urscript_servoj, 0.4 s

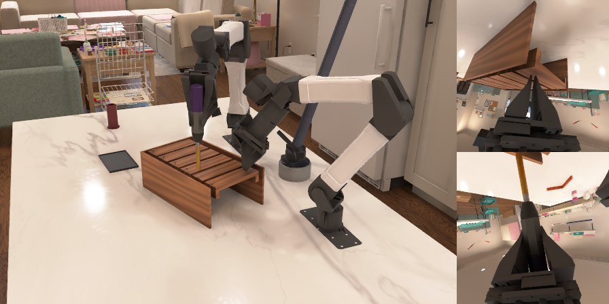R joints 55 12 78 28 87 -2, 352 124 1025, 46 74 -48, -85 53 0, 30. L joints 55 -34 133 46 107 23, 220 130 885, 56 -28 -78, 45 89 0, 5. Camera 699 1231 1443, -33 -86 -40, -93 36 0
servoj([0.9515, 0.2160, 1.3605, 0.4969, 1.5148, -0.0361]) # right
rq_move(153) # right
servoj([0.9635, -0.5869, 2.3142, 0.8030, 1.8728, 0.3987]) # left
rq_move(237) # left

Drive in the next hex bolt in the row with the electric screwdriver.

servoj([0.9506, 0.2295, 1.3517, 0.5298, 1.5134, -0.0361]) # right
rq_move(187) # right
